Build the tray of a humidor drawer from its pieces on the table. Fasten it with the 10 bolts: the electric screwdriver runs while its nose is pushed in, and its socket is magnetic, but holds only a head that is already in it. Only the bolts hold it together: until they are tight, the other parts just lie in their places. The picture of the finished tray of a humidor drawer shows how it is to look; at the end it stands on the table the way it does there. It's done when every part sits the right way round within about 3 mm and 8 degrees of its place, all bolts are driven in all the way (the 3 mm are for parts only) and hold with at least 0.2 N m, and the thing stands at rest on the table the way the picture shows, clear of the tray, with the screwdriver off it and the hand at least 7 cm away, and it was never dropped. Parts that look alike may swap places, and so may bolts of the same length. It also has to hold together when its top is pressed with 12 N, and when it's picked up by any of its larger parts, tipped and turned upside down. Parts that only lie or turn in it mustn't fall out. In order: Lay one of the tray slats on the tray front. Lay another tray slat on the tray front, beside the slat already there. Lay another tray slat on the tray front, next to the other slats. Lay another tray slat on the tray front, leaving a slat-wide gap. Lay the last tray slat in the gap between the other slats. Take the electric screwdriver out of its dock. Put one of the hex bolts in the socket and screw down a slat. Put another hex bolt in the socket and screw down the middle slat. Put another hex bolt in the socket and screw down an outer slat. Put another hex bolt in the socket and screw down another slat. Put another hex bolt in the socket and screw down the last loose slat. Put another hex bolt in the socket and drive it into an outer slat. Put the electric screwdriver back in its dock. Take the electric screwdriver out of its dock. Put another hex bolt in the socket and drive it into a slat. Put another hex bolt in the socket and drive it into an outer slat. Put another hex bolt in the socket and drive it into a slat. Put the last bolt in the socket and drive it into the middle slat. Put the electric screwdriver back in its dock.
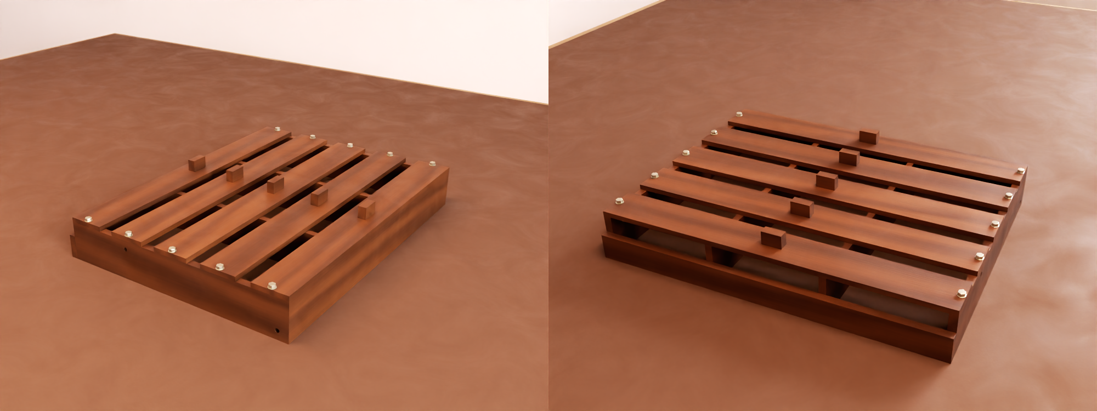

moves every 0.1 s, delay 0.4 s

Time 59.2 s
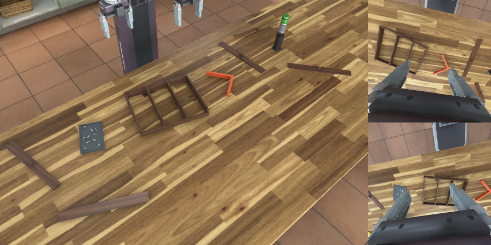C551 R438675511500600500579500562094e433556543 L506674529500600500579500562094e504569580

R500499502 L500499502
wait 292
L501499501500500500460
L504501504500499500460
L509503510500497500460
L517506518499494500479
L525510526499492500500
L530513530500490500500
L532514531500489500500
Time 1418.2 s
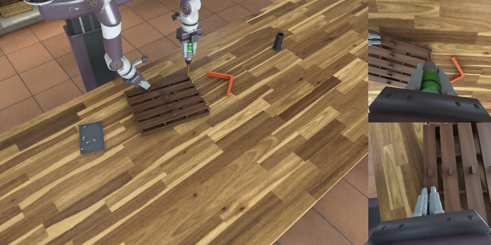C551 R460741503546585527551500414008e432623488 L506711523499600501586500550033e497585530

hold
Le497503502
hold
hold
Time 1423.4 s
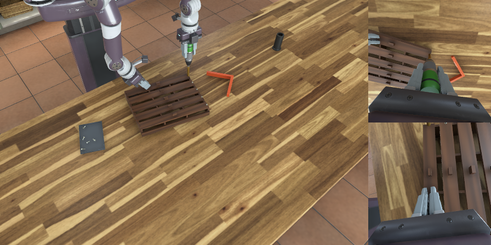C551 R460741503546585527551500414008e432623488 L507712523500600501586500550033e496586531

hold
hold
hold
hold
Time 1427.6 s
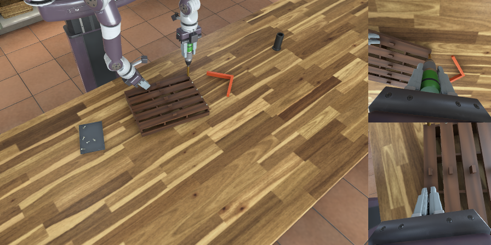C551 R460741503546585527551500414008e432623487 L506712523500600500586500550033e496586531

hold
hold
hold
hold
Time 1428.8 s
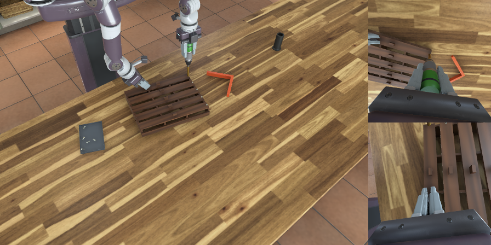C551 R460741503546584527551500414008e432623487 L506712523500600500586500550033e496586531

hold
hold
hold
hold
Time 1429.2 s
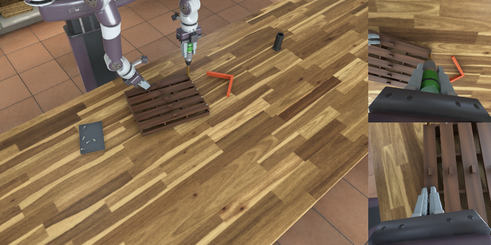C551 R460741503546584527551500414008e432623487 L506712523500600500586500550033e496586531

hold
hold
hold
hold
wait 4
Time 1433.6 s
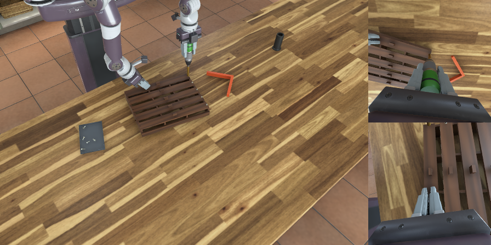C551 R460741503546584527551500414008e432623487 L506712523500600500586500550033e496586531

hold
hold
L499500500
hold
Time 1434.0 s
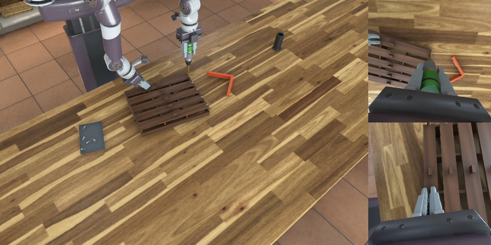C551 R460741503546584527551500414008e432623487 L506712523500600500586500550033e496586531

hold
hold
hold
hold
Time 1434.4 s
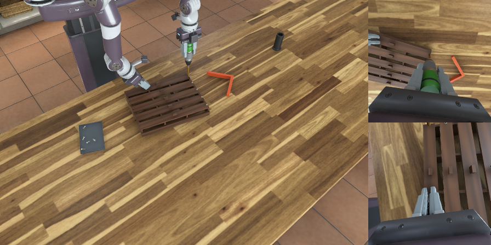C551 R460741503546585527551500414008e432623487 L506712523500600500586500550033e496586531

L499500500500500500500
hold
hold
hold
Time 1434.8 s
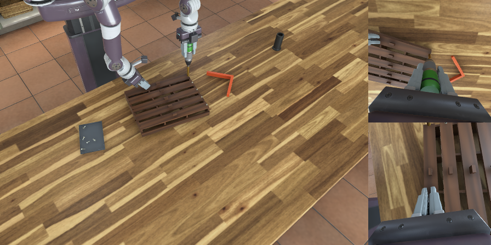C551 R460741503546584527551500414008e432623487 L506712523500600500586500551033e496586531

hold
hold
hold
hold
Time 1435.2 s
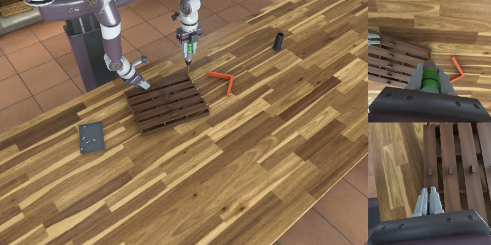C551 R460741503546584527551500414008e432623487 L506712523500600500586500551033e496586531

hold
hold
hold
hold
hold
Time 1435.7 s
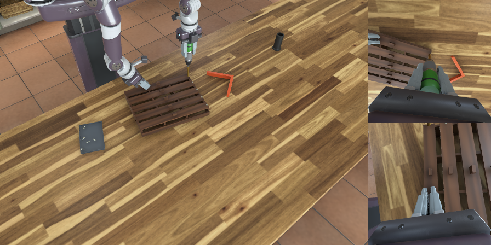C551 R460741503546584527551500414008e432623487 L506712523500600500586500551033e496586531

hold
hold
hold
hold
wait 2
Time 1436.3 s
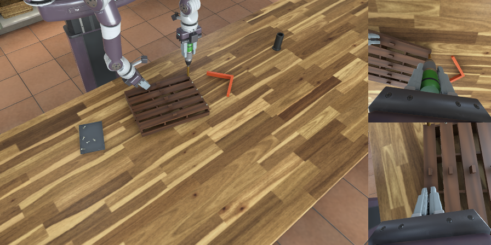C551 R460741503546584527551500414008e432623487 L506712523500600500586500551033e496586531

hold
hold
hold
hold
hold
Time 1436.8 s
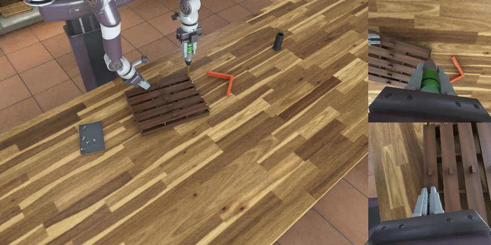C551 R460741503546584527551500414008e432623487 L506712523500600500586500551033e496586531

hold
hold
hold
hold
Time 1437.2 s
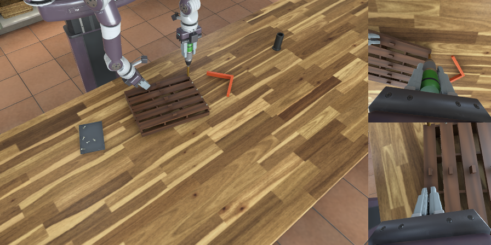C551 R460741503546584527551500414008e432623487 L506712523500600500586500551033e496586531

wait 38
L499498500
L499496500
L499493500
L499489500
L500485500
L500481500
R499500501 L498478496501500501500
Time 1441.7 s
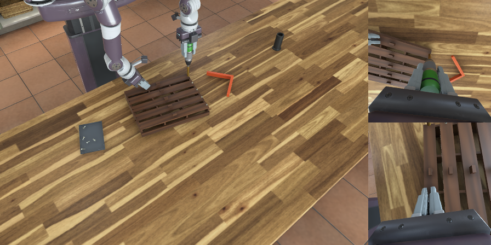C551 R460741503546585527551500414008e432623487 L507711523500600500586500550033e496585531

R498497501 L492477489503500502500
R498491500500501501500 L484482479504500504500
R497485498 L477489471505501506500
R492485492502504504500 L473495468503501507500
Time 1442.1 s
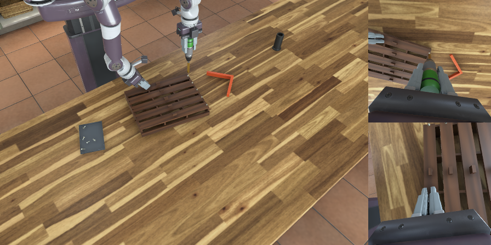C551 R460741503546585527551500414008e432623487 L507705523500600500586500551033e494580533

R485489483504508508500 L472499469499500508500
R477493474506512512500 L472498473495500509500
R471497468507515516500 L471496478492500509500
R466500465507517518500 L471495480490500509500
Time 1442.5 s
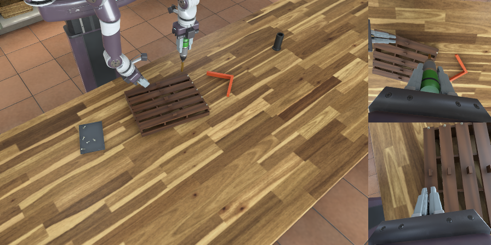C551 R459737502545585527550501413008e432619487 L500698513493600507587503550033e488576528

R463503465506518519500 L470496481489500509500
R463504464505519520500 L470497479489500509500
R464503463504519520500 L472498479489500509500
R465502462502519518500 L473500478489500509500
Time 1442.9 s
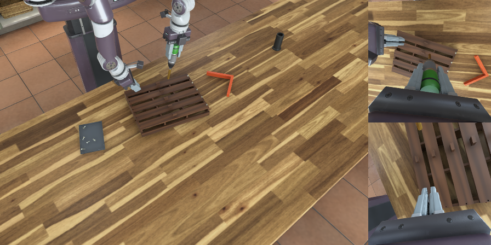C551 R449735490533590527530517406008e429613478 L488698501481598499585517549033e484577523

R466502461499520516500 L472501478489499509500
R468502460495521513500 L471501478489499509500
R469502459492521510500 L472501479489500509500
R469501459490521508500 L472502479489500509500
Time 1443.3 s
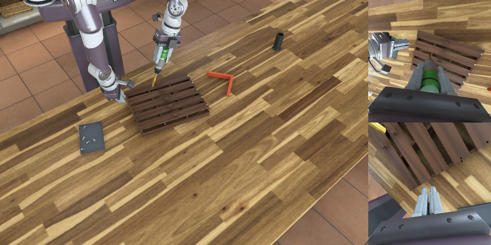C551 R434736474514595528497528404008e423612463 L476697492469594484582535545033e480579524

R469500459489522507500 L471503478489499509500
R470502462489521506500 L470504479490499509500
R471505467490519505500 L471504481490500509500
R477511475492515504500 L477503485491500507500
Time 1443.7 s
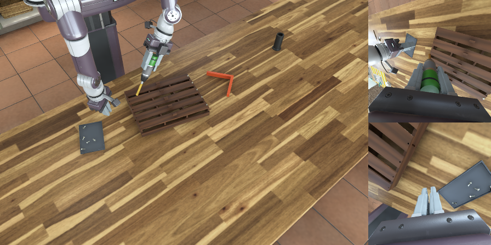C551 R421737457506598518464519409008e415611454 L464699482457585470576552539033e476585524

R484517486495509502500 L484502490494500505500
R492517494497504501500 L491500495497500503500
R497514498 L496500499
R500508500 L499499501499500500500
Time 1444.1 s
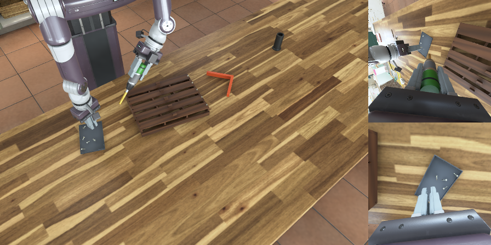C551 R409738441502600503437503422008e405611448 L452701472447574458569566531033e472594522

hold
hold
hold
hold
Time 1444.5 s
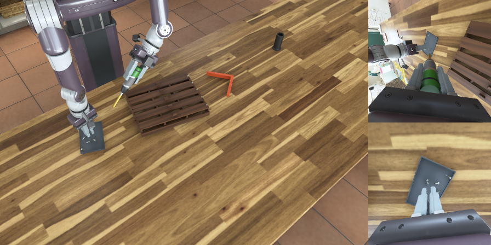C551 R406745438500600500433500426008e402618447 L449702470445571455566569528033e471597521

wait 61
R500501502
R501505502
R502509501
R502512501500500501500
R502512501
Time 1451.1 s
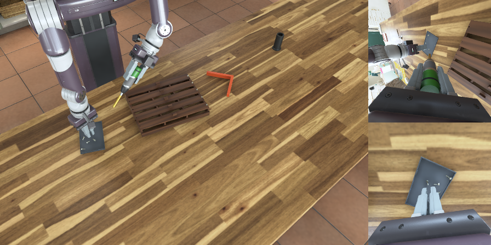C551 R407746438500600499433500426008e403619447 L449702470445571455567569528033e470597521

R502509501
R501505501
R500502501 Le502499496
hold
